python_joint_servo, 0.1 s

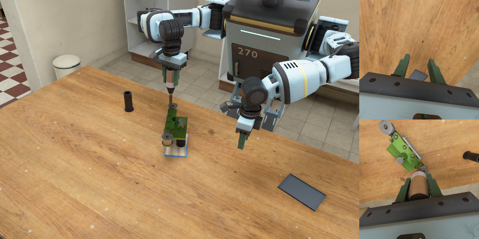R joints 114 43 -78 101 -86 103 -122, 496 -220 283, 0 0 -100, 0 -100 0, 37. L joints 128 22 -117 83 -73 71 -29, 557 127 183, -1 0 -100, -99 -10 1, 44. Torso joints 437. Base. Camera 1327 321 861, -68 -40 -61, -53 85 3
right.servo_j([1.990, 0.756, -1.355, 1.771, -1.508, 1.791, -2.123])
right.gripper.move(0.037)
left.servo_j([2.233, 0.383, -2.039, 1.448, -1.269, 1.245, -0.508])
left.gripper.move(0.044)
torso.move(0.437)
base.move(0.000, 0.000, 0.000)

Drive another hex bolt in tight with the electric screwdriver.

right.servo_j([1.972, 0.758, -1.361, 1.768, -1.516, 1.777, -2.130])
right.gripper.move(0.027)
left.servo_j([2.232, 0.381, -2.039, 1.443, -1.268, 1.246, -0.510])
